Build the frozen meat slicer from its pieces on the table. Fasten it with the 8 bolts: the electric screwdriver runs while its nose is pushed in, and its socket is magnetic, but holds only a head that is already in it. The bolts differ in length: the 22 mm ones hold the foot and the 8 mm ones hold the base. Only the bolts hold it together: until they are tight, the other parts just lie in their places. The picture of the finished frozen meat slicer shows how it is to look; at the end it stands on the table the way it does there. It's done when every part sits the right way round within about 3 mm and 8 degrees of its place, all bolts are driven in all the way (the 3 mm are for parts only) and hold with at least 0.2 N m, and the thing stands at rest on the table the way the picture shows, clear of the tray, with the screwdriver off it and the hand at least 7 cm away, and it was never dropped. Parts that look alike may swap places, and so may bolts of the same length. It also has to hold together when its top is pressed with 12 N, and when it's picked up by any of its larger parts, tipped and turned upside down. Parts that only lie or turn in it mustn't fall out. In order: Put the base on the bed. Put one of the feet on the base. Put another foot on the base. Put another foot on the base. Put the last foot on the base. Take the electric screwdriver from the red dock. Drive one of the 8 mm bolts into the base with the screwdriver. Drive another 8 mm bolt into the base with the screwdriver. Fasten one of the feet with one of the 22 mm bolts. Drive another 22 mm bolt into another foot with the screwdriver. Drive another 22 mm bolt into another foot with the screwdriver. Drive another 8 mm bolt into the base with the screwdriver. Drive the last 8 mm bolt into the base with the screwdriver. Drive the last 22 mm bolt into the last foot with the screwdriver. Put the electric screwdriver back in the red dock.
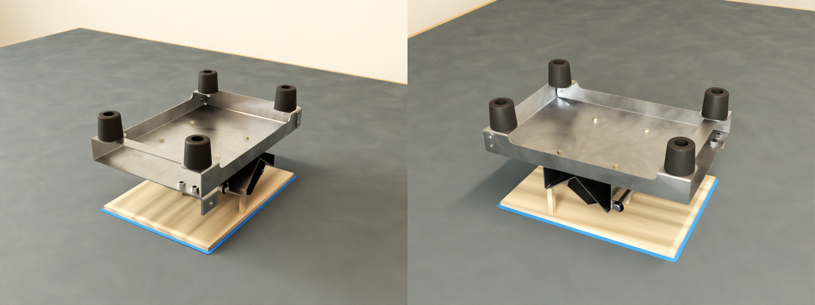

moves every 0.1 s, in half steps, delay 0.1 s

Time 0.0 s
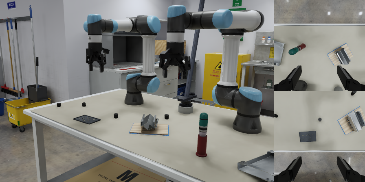C513 R444550587500600500577500436085 L543548516500600500423500564085

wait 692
R500500500500500500460 L500500500500500500460
R507502495500500500460 L507504495500500500460
R521506489498498500460 L516508488500502500460
R542512480496496501466 L533516473498504498478
R564516469496494501500 L551526458498506498500
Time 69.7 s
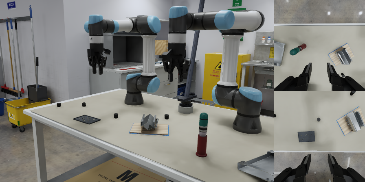C513 R447551585500600499577499437037 L546549514500600500424500565031

R579522460496492501500 L563534449498506498500
R585524458494492501500 L571538443498506498500
R589522457492492499500 L572540441498508498500
R595522458492492499500 L574542439497508496500
R593524458492492499500 L574540441495508497500
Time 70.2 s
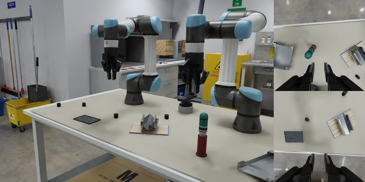C513 R472558574500600494582497443026 L566560497502600498429502570026

R595526456492492499500 L575538443495508497500
R593526456494492499500 L573538443495508497500
R593522456494492499500 L574540441495508497500
R593520456492492499500 L575540443495508497500
R594524454492492499500 L575542445497506496500
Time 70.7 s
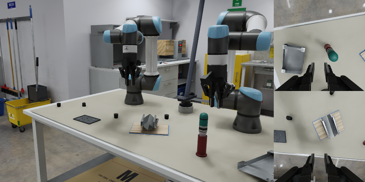C513 R495563563500599489586494449026 L584570483503600496434505575026

R595528456492490499500 L577542445497506496500
R593528458492490499500 L575542443495508497500
R593526458492492499500 L572542441495508497500
R593526456492492499500 L570544441495508497500
R591526455492492499500 L570548441496508499500
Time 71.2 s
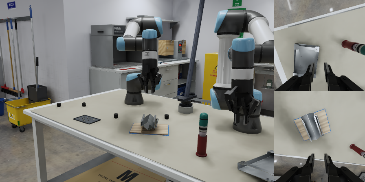C513 R521571551501599483590491457026 L604581468505600493439508579026

R591526455492492499500 L571552443495508497500
R591528455494492499500 L569556444495508497500
R588530453492492499500 L565556446495508497500
R588532453492492499500 L565562448495506497500
R586528453492490499500 L562562451495506497500
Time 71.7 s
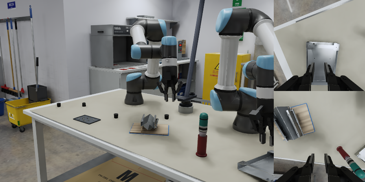C513 R548579538502597477593489465026 L625598451506599490446512583026

R588528451492490499500 L552560456498506498500
R590530451492492499500 L541556464498506498500
R588530451492492499500 L527542474
R586532451492492499500 L514528486498502498500
R584536452492492499500 L503512493
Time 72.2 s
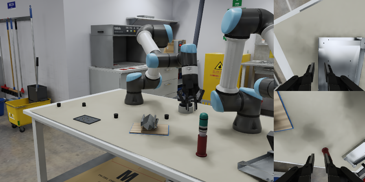C513 R572587525504596471595487473026 L635610443507599488450513585026

R584542450492492499500
R582546450492492499500
R580548452492490499500
R570546456492492499500 L500500500
R555544458494494499500
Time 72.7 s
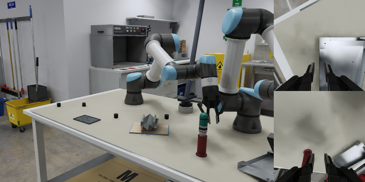C513 R594600513507594466597486481026 L635611443507599488450514585026

R536534469496496499500
R518524483
R505510493
R499504496498498500500
hold
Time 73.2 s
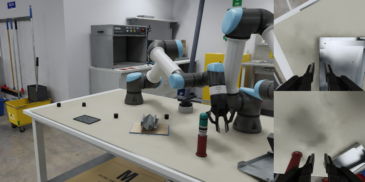C513 R600605508507593465598486483026 L635611443507599488450514585026

hold
hold
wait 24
L500502502
L502506502
L502514500
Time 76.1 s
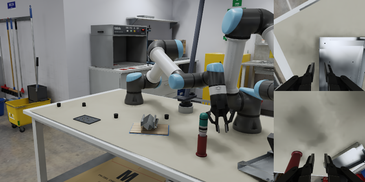C513 R599605508508593465598486484026 L635611443507599488450514585026

L502522498
L502526498
L502528498
L502522498
L502514498
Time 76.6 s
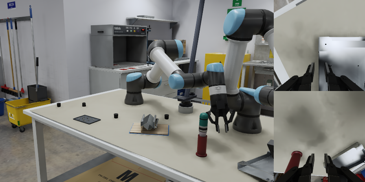C513 R599605508508593465598486484026 L635617442507599488450514585026

L502508500
L502504498
hold
hold
L500500500498500500474
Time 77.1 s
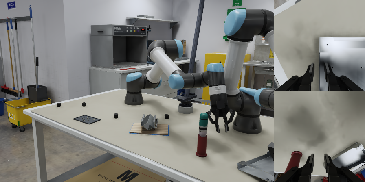C513 R599605508508593465598486484026 L636619442507599488450514585026

hold
L500500500500500500500
hold
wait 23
L500498500
L500494502500498500500
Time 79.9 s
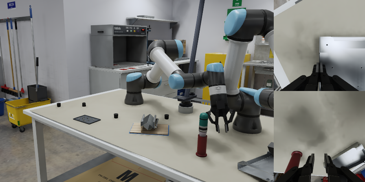C513 R599605508508593465598486484026 L636619442507599488450514585001

L499490506500494500500
L500490516500488500500
L500492526502478500500
L501492536502470500500
L502492542502466500500
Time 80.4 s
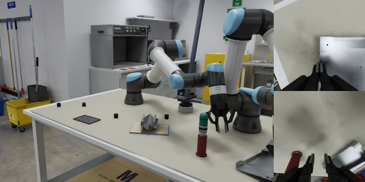C513 R599605508508593465598486484026 L636617447509599488437515576001

L501494546502464502500
L499496551504464501500
L497496551504464499500
L497496553502464500500
L496498555502464500500
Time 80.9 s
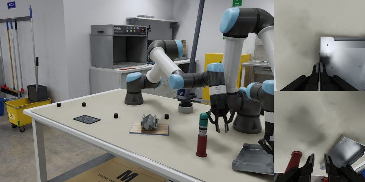C513 R599605508508593465598486484026 L635617459512599491416515553001

L496498555504464501500
L495498553504464501500
L493500551502468502500
L494502543502474502500
L496504529502482502500
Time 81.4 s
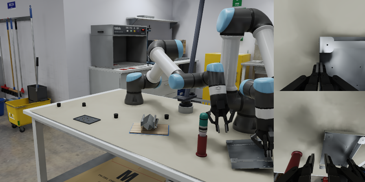C513 R599605508508593465598486484026 L634617474514599496404515523001

L496506517502490502500
L497504507
L498502500
hold
hold
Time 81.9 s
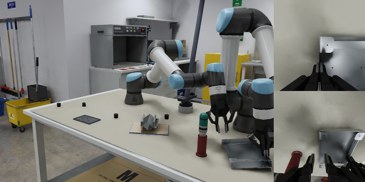C513 R599605508508593465598486484026 L634619477514599498402514517001

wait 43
R500502500
R501510496
R503522492
R504536487500502498500
R504544483
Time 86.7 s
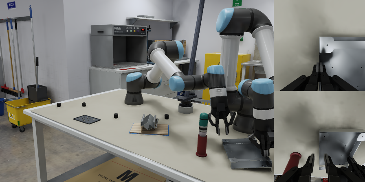C513 R600610507508593464597485483026 L634619477514599498402514517001

R502550484
R504546483
R504540485
R502532488
R503520492
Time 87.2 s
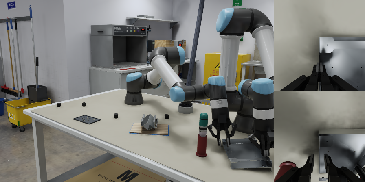C513 R601621502508593465597485483026 L634619477514599498402514517001

R503514493
R501508496
hold
hold
R500500500500500500473
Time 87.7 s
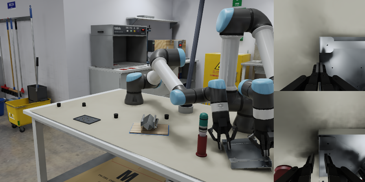C513 R601623501508593464597485483026 L634619477514599498402514517001

hold
hold
L500500500
hold
hold
hold
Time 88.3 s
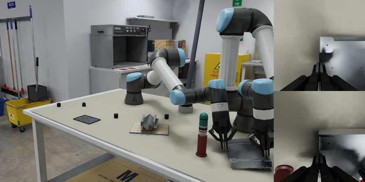C513 R601623501508593464597485483001 L634619477514599497402514517001

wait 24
R500498500 L500498500500498502500
R500490500501500504500 L500494500501498504500
R500476502501500510500 L500486500501498508500
R502456502502498516500 L502476502502498516500
R502438502503496518500 L505464505503494518500
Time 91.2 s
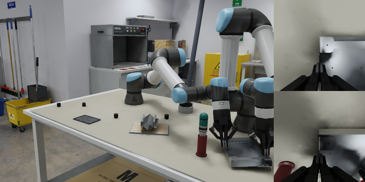C513 R601619502502594465598492483001 L634616477508600498402508516001

R501426504502492516500 L506450511502490516500
R499420504501486510500 L507438519501486510500
R497420507501482504500 L508430527501482506500
R491422509500480502500 L505426536502480502500
R488422512500480500500 L500426540502478500500
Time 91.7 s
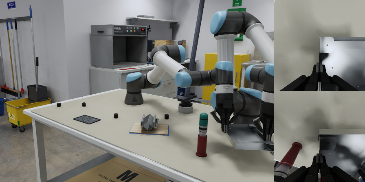C513 R600599503499594466600500496001 L636600483499600500400499503001

R484422514500480500500 L494428543502478498500
R479426519500480500500 L487432548502480500500
R473430524500482500500 L481432551500480500500
R469434527502482500500 L475436554500480500500
R464438529502480500500 L469438555502480500500
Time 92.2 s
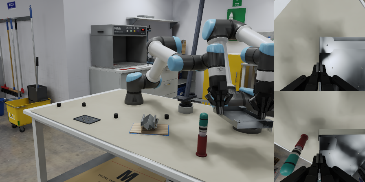C513 R593581509505594466599500516001 L632582496499600499401499484001

R460442530502480498500 L466442557502480500500
R458446532502480500500 L460446560502478500500
R456452535502480500500 L456454561502478500500
R453456537502480500500 L452458563500480500500
R451464537502480500500 L450460564500480500500
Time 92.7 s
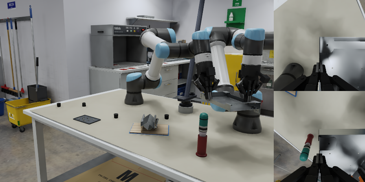C513 R581567517512594468594500534001 L622568512499600500406499465001

R451468537500480500500 L449464564500480500500
R447472538502480500500 L445472566502480500500
R445474538502480502500 L443476565502480502500
R443478538502480500500 L438478563500480502500
R441480539500480500500 L436482564500478500500
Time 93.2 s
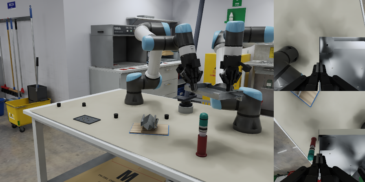C513 R567561526517594470587500549001 L609562528500600500413499450001

R441486539500478500500 L434486564502478500500
R443492536502478502500 L432492562502478502500
R442498535502480500500 L432494564500478502500
R443504536500480500500 L432496564500478502500
R445508536500480500500 L430502564500480502500
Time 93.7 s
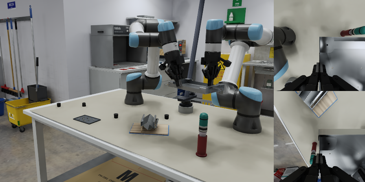C513 R550558536523594474574500567001 L589559547500600499426500433001

R444510534502480502500 L426508563502480502500
R444512532502480502500 L426510559502480502500
R444514532500480500500 L427514557500480502500
R446520532500480500500 L427520555500482502500
R446524530502482500500 L427524553502482502500
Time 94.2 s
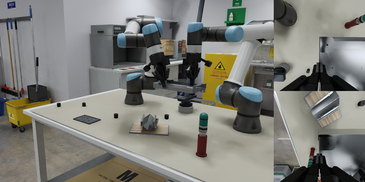C513 R535562544527594479561500579001 L572562562501600499439500421001

R448530530502480500500 L427528553502480502500
R449534525500480500500 L430534548500480502500
R449540523500482500500 L432538544500480502500
R451546521502482500500 L433544542502480502500
R454552519502480500500 L437550537502480502500
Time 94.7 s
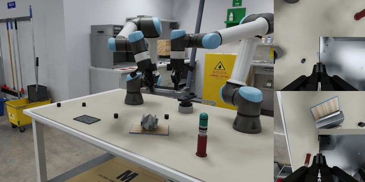C513 R519572551531594485544500590001 L552573576501600500457500410001

R458558514500480500500 L440554533500480502500
R463562509500480502500 L441558529500480502500
R468564503500480502500 L445564522500480502500
R473568498500480502500 L448570516500478502500
R481570493500482500500 L455572508500480502500
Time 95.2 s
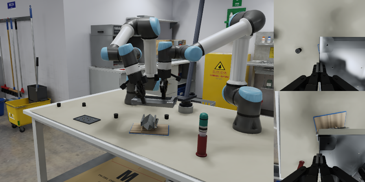C513 R510589553534594491525500597001 L537589584500600500475500403001

R486570490500484500500 L464570503500482502500
R490564489500486500500 L471562498500484502500
R497548492500490500500 L481546497500490502500
R499534494 L489532495498494500500
R502518498500498500500 L495518497
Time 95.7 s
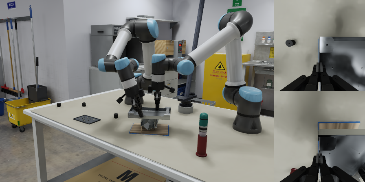C513 R508603550534594495514500599001 L531604584500600500487500401001

R500510500 L497508496
L500502498
hold
hold
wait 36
R502500500 L502502498
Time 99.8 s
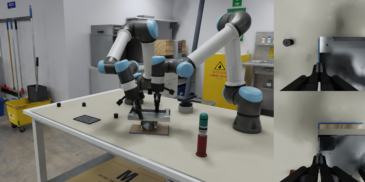C513 R508605550534594495513500599001 L531605584500600500487500401001

R502504500500502502500 L504504497498500502500
R500506500 L502506498
R498506502 L500506498
R500504502 L502504500
hold
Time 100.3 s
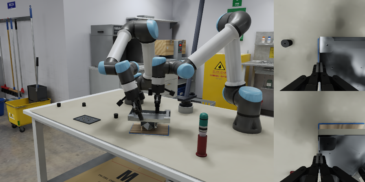C513 R508606550534594495514500599001 L531607584499600500486499401001

hold
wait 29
R500498500500498500500 L498498498500498500500
R500496498 L498496498
R500498498 L498496500500498500500
L500500500
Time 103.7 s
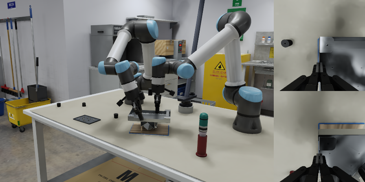C513 R508606550534594495513500599001 L531607584499600500487500401001

hold
hold
hold
hold
R498500500
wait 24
R500500498500500500516 L500500500500500500516
hold
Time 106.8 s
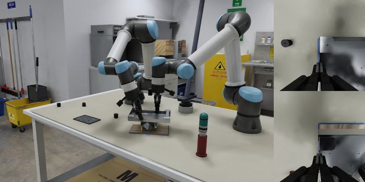C513 R508606550534594495514500599002 L531607584500600500487500401001

hold
hold
hold
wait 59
L500498500
L500492500
